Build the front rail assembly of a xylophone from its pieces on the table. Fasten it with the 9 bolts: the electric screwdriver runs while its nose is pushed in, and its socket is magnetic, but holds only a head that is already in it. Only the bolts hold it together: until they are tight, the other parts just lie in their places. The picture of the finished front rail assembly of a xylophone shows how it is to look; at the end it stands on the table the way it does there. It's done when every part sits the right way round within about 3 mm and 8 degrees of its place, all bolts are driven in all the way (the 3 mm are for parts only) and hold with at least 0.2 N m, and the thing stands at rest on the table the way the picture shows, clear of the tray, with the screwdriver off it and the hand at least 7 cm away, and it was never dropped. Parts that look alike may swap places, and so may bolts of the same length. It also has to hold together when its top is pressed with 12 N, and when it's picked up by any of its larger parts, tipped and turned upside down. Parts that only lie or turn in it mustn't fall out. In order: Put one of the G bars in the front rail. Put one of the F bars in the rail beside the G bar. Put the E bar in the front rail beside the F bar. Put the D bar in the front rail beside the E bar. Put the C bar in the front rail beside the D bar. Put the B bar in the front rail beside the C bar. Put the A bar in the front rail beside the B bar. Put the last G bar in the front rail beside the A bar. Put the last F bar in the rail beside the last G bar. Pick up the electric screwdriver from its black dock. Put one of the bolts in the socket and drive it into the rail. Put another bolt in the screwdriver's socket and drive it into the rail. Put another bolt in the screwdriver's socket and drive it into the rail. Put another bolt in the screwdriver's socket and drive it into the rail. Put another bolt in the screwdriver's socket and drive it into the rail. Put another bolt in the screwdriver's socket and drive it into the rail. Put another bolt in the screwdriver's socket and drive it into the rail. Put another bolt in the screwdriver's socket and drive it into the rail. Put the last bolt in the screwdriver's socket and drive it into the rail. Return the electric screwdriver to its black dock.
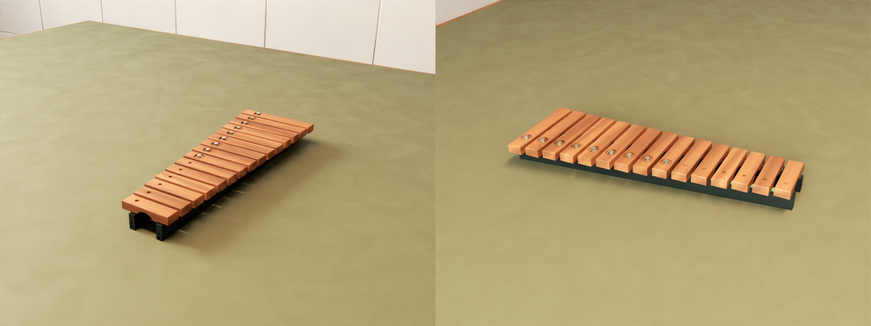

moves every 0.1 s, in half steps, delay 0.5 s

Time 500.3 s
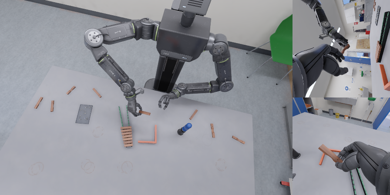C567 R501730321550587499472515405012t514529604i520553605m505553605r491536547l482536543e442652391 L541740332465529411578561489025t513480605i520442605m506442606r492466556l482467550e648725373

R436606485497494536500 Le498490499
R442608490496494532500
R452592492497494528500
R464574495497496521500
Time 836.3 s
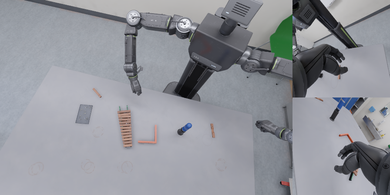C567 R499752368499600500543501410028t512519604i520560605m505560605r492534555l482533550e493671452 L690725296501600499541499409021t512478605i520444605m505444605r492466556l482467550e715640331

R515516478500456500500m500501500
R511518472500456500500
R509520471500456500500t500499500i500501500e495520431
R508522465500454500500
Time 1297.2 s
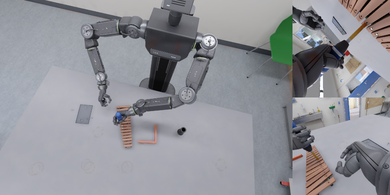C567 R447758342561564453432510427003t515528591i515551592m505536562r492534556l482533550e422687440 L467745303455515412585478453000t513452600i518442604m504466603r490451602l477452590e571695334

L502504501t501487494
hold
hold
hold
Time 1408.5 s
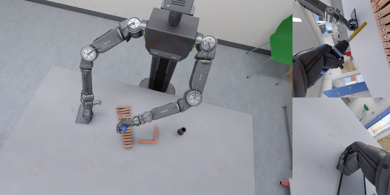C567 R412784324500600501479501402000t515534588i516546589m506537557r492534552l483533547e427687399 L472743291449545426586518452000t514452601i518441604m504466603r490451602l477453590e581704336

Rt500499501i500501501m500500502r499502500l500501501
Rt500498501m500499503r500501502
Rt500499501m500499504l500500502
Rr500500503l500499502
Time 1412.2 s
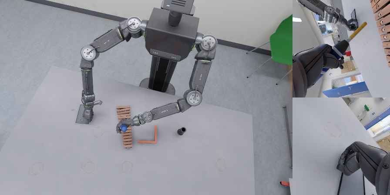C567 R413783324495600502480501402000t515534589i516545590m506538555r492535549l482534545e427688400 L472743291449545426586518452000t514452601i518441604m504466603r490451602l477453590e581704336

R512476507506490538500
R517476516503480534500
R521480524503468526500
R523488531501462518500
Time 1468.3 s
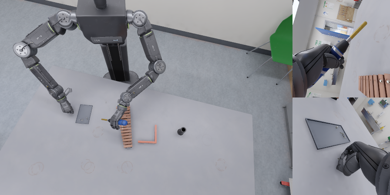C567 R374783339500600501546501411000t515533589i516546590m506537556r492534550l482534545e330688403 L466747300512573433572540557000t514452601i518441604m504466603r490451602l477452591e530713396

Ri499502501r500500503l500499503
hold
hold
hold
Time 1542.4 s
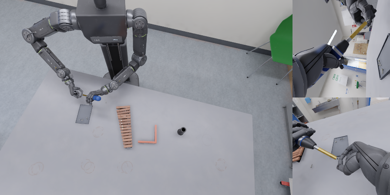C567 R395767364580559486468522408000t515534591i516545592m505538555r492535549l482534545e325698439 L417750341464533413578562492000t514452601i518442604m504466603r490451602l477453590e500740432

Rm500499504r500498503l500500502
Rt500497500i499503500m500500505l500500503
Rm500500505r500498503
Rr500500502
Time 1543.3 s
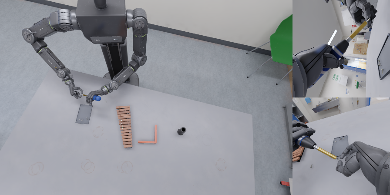C567 R395767364580559486468522408000t515530591i515549592m505537559r492533552l481534547e325698440 L417750341464533413578562492000t514452601i518442604m504466603r490451602l477453590e500740432

R489494505497496503500 L538440480494504493500
R519488493489486507500 L542412477489508488500
R555482482483478513500 L544394472483512484500
R581480469479470516500e510518433 L551386473482514478500i501502500
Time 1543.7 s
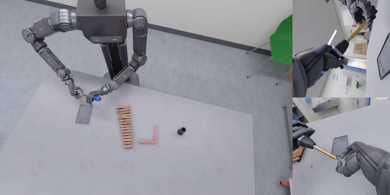C567 R394767364580559486468522408003t515528591i515551592m506537562r492534555l482533550e325698440 L417750341464533413578562492000t514452601i518442604m504466603r490451602l477453590e501739432

R592478464478468518500 L558386469479516476500
R595476461476466521500 L566390469477518475500
R598474463476466521500 L570398466477518473500
R600474462476464521500 L568410466474520472500
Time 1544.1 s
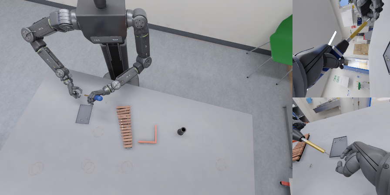C567 R393766364579559487470519406003t515528591i515551592m506537562r492534555l482533550e325697440 L422741338463532413580559488000t514452601i518442604m504467603r490451602l477453590e511737424

R598474464478466518500 L567430464474520470500
R591476466480468518500 L567458462474520470500
R574480475483474513500 L568486460473520468500
R546486486490484509500 L567514462474520470500
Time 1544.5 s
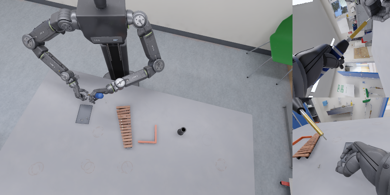C567 R408763358575566493487505401003t515528591i515551592m506537562r492534555l482533550e327701428 L431722332459526412585546474000t514452601i519441604m504466603r490451602l477453590e532720404

L567540462474520470500
L563566463474518470500
R500498502 L561586464474518470500
L559600466474518472500
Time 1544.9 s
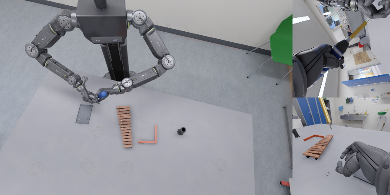C567 R423760352569573498505492400003t515528591i515551592m506537562r492534555l482533550e334705414 L441710327454521413587528460000t514452601i519441604m504467603r490451602l477453590e545700395

L552600470479516474500
L538588480485510481500
L520570491
L508550498497502495500
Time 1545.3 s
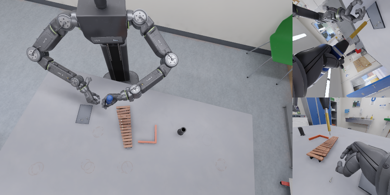C567 R430758350565576500514487402003t515528591i515551592m506537562r492534555l482533550e336706409 L452713320447515416585505447000t514452601i519441604m504466603r490451602l477453590e547698396

L502530501
L500516502t499488494
hold
hold
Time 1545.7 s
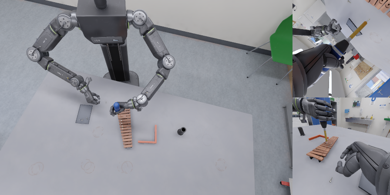C567 R430758349565576500514487402003t515528591i515551592m506537562r492534555l482533550e336706409 L463732314440511421577482439000t514452601i519441604m504466603r490451602l477453590e543703396

L500496502501498498500
hold
hold
hold
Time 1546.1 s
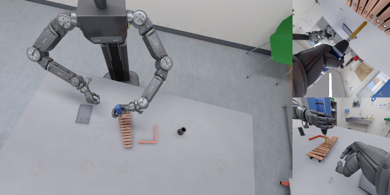C567 R430758349565576500514487402003t515528591i515551592m506537562r492534555l482533550e336706409 L464739313440511421576479439000t514452601i519441604m504466603r490451602l477453590e540707397

hold
hold
hold
hold
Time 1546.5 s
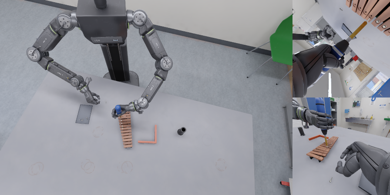C567 R430758349565576500514487402003t515528591i515551592m506537562r492534555l482533550e336706409 L464739313440511421577479439000t514452601i519441604m504466603r490451602l477453590e541706396

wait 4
Li499503500
hold
hold
Lm500503498
Li500504499
hold
hold
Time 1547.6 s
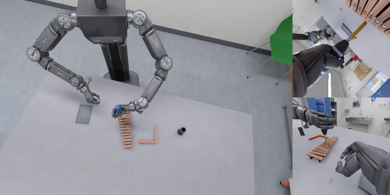C567 R430758349565576500514487402003t515528591i515551592m506537562r492534555l482533550e336706409 L464739313440512421577478439000t514452601i519441604m504466603r490451602l477453590e541706396

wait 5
Lm500503499
hold
hold
Lt498488494i500503500m500504498
hold
hold
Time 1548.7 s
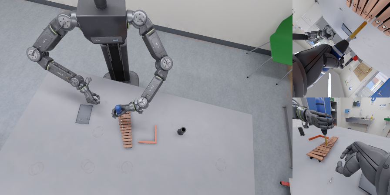C567 R430758349565576500514487402003t515528591i515551592m506537562r492534555l482533550e336706409 L464739313440512421577478439000t514452601i518441603m504466602r490451602l477453590e541706396

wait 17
L501500504
L501502504m500505497
L501504504
L501504504502500500500i501503500
L501504504m500504498
L501504504
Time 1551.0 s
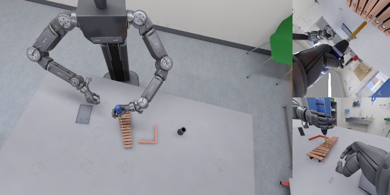C567 R430758349565576500514487402003t515528591i515551592m506537562r492534555l482533550e336706409 L464739313440512421577478439000t514452601i518441604m504466603r490451602l477453590e541706396

L499504502
L500504502
L500502502
hold
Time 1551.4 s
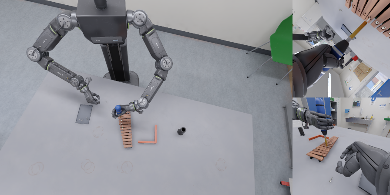C567 R430758349565576500514487402003t515528591i515551592m506537562r492534555l482533550e336706409 L464740313440512421577479439000t514452601i518441604m504466602r490451602l477453590e540707397

hold
hold
hold
hold
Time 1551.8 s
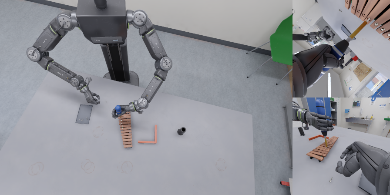C567 R430758349565576500514487402003t515528591i515551592m506537562r492534555l482533550e336706409 L463741313440512421577479439000t514452601i519440604m504466603r490451602l477453590e540707397

hold
hold
hold
hold
hold
hold
Lt499488494
hold
hold
hold
hold
hold
hold
hold
hold
hold
Li499504499
hold
hold
Li500503500
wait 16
L500498502
L500502502
hold
L500502502
L498500500
L498500500
L498500500
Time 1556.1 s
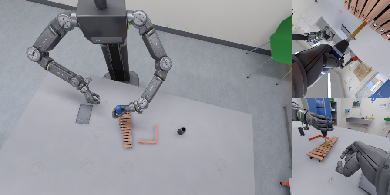C567 R430758349565576500514487402003t515528591i515551592m506537562r492534555l482533550e336706409 L464742313440512421577479439000t514452601i518441604m504466603r490451602l477453590e540707397

L500502502
L500502502t498488494
L501504504
hold
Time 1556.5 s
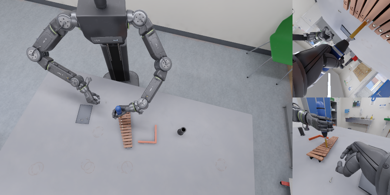C567 R430758349565576500514487402003t515528591i515551592m506537562r492534555l482533550e336706409 L464743313440512421577479439000t514452601i518441604m504466603r490451602l477453590e539708397

hold
hold
L500498502
hold
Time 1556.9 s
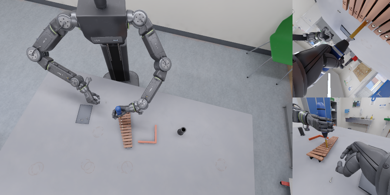C567 R430758349565576500514487402003t515528591i515551592m506537562r492534555l482533550e336706409 L463743313440512421577479439000t514452601i518441604m504466603r490451602l477453590e539708396

hold
hold
hold
hold
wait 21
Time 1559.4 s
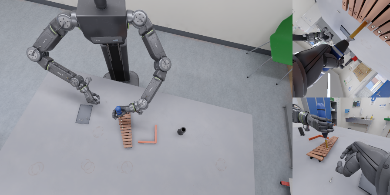C567 R430758349565576500514487402003t515528591i515551592m506537562r492534555l482533550e336706409 L463744313440512421577479439000t514452601i518441604m504466603r490451602l477453590e538708396

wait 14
L500500502
L500504502
L500506502
Lt499488494
hold
hold
hold
L500504502
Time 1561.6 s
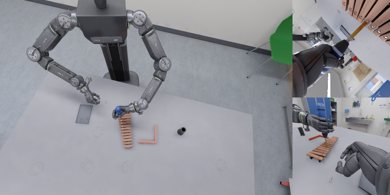C567 R430758349565576500514487402003t515528591i515551592m506537562r492534555l482533550e336706409 L463744313440512421577479439000t514452601i518441604m504466603r490451602l477453590e538708396

hold
hold
hold
hold
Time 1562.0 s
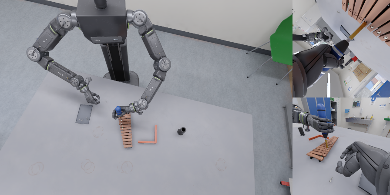C567 R430758350565576500514487402003t515528591i515551592m506537562r492534555l482533550e336706409 L463744313440513421577479439000t514452601i518441604m504466603r490451602l477453590e538708396

hold
hold
L501502504
L501504504
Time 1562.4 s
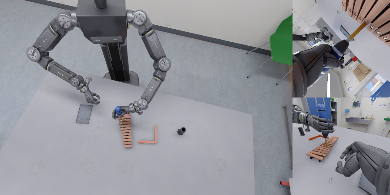C567 R430758350565576500514487402003t515528591i515551592m506537562r492534555l482533550e336706409 L463744313440513421576479439000t514452601i518441604m504466603r490451602l477453590e538708396

hold
hold
hold
L501504504
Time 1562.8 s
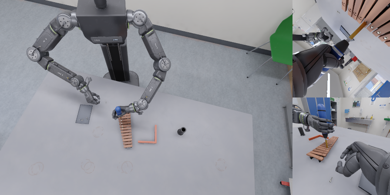C567 R430758350565576500514487402003t515528591i515551592m506537562r492534555l482533550e336706409 L463744313440513421576479439000t514452601i518441604m504466603r490451602l477453590e538708396

hold
hold
L502504501
hold
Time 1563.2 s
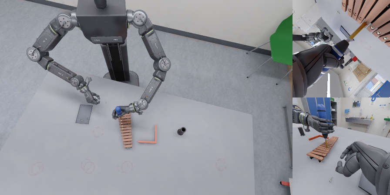C567 R430758350565576500514487402003t515528591i515551592m506537562r492534555l482533550e336706409 L463745313440513421576479439000t514452601i518441604m504466603r490451602l477453590e538709396

hold
L500504502
hold
hold
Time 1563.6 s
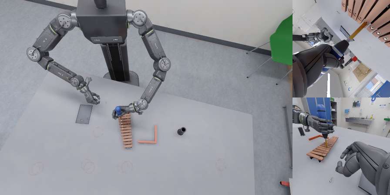C567 R430758350565576500514487402003t515528591i515551592m506537562r492534555l482533550e336706409 L463745313440513421576479439000t514452601i518441604m504466603r490451602l477453590e538709396

L502504501
hold
hold
hold
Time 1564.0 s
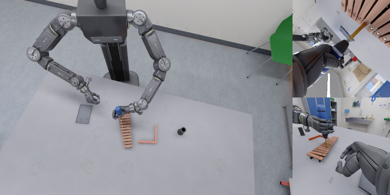C567 R430758350565576500514487402003t515528591i515551592m506537562r492534555l482533550e336706409 L463745313440513421576479439000t514452601i518441604m504466603r490451602l477453590e538709396

hold
L502504501
hold
hold
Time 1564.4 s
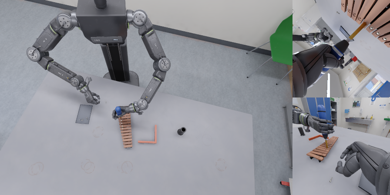C567 R430758350565576500514487402003t515528591i515551592m506537562r492534555l482533550e336706409 L463745313440513421576479439000t514452601i518441604m504466603r490451602l477453590e537709396

L500504502
hold
L501504504
hold
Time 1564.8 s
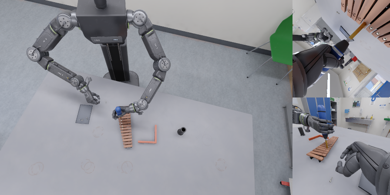C567 R430758350565576500514487402003t515528591i515551592m506537562r492534555l482533550e336706409 L463745313440513421576479439000t514452601i518441604m504466603r490451602l477453590e537709396

L503504503
hold
L502504501
hold
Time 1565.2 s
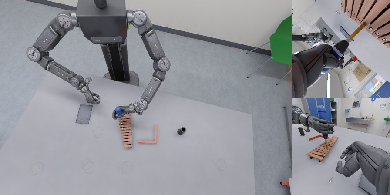C567 R430758350565576500514487402003t515528591i515551592m506537562r492534555l482533550e336706409 L463746313440513421577479439000t514452601i518441604m504466603r490451602l477453590e537709396

hold
L500504502
hold
hold
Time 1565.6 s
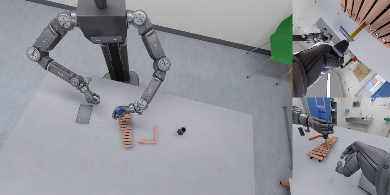C567 R430758350565576500514487402003t515528591i515551592m506537562r492534555l482533550e336706409 L463746313440513421576479439000t514452601i518441604m504466603r490451602l477453590e537709396

hold
hold
hold
hold
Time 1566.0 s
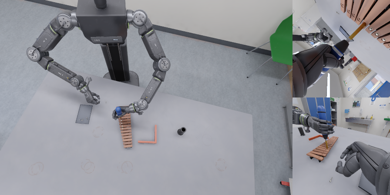C567 R430758350565576500514487402003t515528591i515551592m506537562r492534555l482533550e336706409 L463746313441513420577479439000t514452601i518441604m504466603r490451602l477453590e537709396

L500500502
L501494504
L501492504
hold
